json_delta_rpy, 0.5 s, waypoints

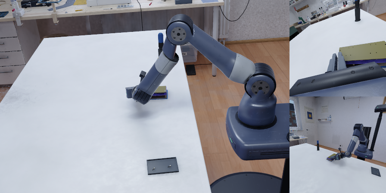R 564 -297 54, 18 -90 -39, -98 -18 -4, 6. Base. Camera 447 1204 900, 4 -86 -51, -100 -1 -8

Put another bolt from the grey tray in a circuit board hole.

{"arm": {"position": {"x": -1.2, "y": 0.1, "z": -2.1}, "grip": 0.00}, "base": {"forward": 0.0, "left": 0.1, "turn_left": 0.0}}
